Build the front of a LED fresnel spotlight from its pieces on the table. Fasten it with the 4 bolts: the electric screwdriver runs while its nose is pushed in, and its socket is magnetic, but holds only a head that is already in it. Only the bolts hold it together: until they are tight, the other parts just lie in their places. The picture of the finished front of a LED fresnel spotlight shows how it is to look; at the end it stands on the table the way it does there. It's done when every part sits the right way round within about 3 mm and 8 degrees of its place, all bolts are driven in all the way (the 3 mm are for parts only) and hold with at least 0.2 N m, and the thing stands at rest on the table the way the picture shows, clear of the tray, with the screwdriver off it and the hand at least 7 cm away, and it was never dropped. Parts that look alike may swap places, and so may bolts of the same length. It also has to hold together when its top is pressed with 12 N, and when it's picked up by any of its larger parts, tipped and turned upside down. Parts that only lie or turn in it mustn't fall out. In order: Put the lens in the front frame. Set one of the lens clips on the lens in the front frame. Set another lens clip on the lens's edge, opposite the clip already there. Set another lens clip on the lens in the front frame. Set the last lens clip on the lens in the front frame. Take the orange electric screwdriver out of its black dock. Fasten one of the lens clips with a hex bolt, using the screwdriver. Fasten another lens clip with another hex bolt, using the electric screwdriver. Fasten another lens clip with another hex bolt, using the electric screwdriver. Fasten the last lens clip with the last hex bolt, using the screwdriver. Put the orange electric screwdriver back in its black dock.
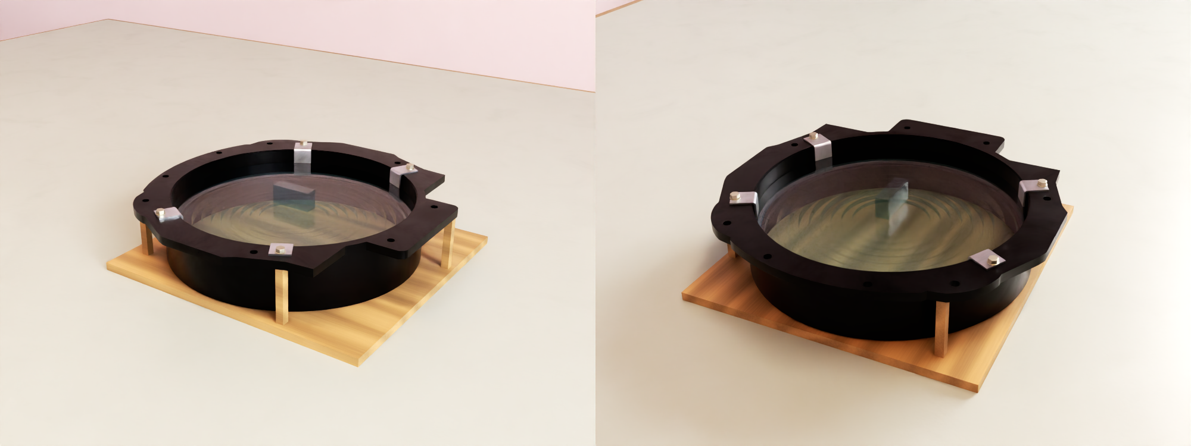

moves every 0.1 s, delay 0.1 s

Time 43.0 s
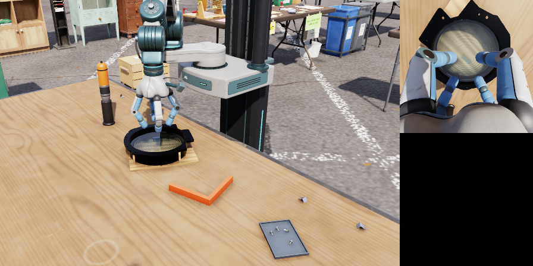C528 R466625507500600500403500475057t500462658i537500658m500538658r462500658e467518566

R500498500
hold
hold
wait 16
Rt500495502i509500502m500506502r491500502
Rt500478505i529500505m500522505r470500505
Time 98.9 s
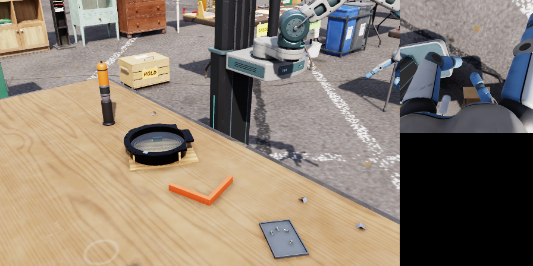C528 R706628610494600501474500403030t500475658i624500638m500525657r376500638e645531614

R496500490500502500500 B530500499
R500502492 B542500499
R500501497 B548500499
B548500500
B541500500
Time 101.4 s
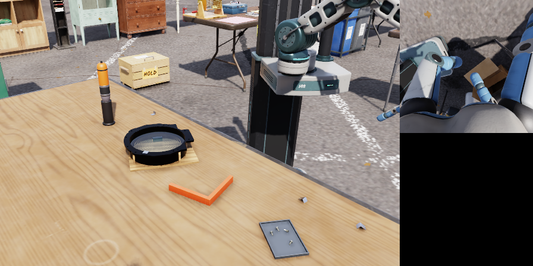C528 R660628485497600504416500445030t500475658i624500638m500525657r376500638e616529528

R495500498 B526498419
R497500499 B525497419
B525497419
B525497422
R503500500 B524498425
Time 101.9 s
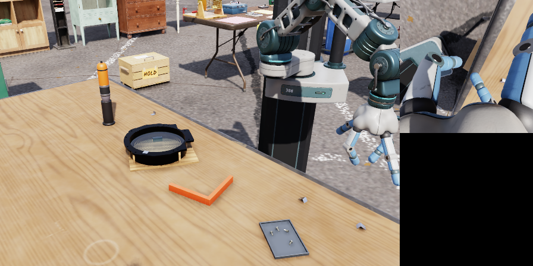C528 R605628455499600505402500480030t500475658i624500638m500525657r376500638e583529512

R505499501500499500500 B524498426
R506499501 B523498427
R503500499 B522498430
R505500499500499500500 B521498434
R507500499 B519498438
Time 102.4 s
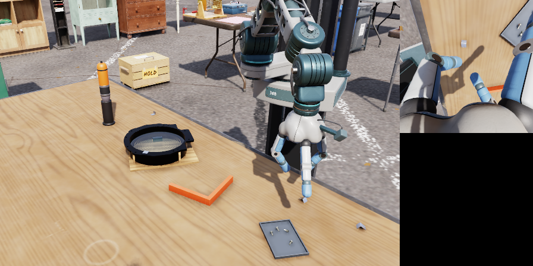C528 R563628446500600506400500505030t500475658i624500638m500525657r376500638e552529506

R508500499500498500500 B518498442
R510499498500498500500 B516498447
R510500496500498500500 B515498453
R512500496500497500500 B513498459
R512500496500497500500 B511498464
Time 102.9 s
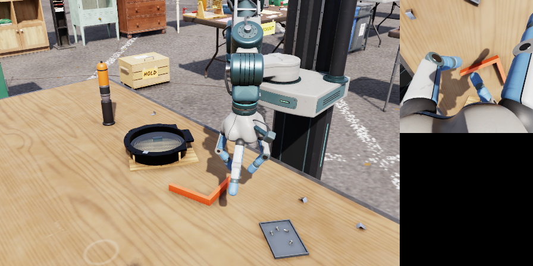C528 R527628447501600506403500525030t500475658i624500638m500525657r376500638e530530507

R513500495500498500500 B509499470
R513500494500498500500 B507499476
R513500494500497500500 B505499482
R513499494500497500500 B503499488
R513499494500497500500 B501499494
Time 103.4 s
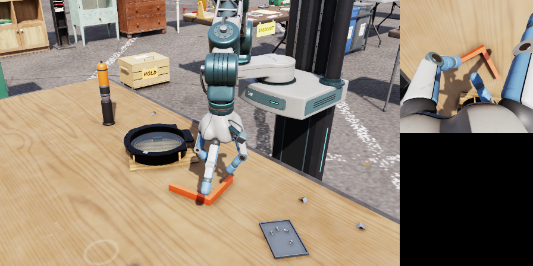C528 R514628447502600506405500532030t500475658i624500638m500525657r376500638e522530507

R513500494500497500500
R510500496
R505500498500499500500
R502500499
hold
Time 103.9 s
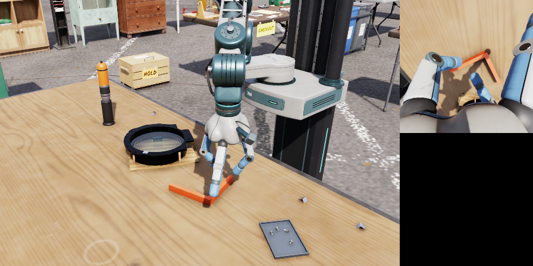C528 R518628445502600506404500529030t500475658i624500638m500525657r376500638e524530505

R501500500
R501500500
R501500499
R501500499
R500500500 B500500500
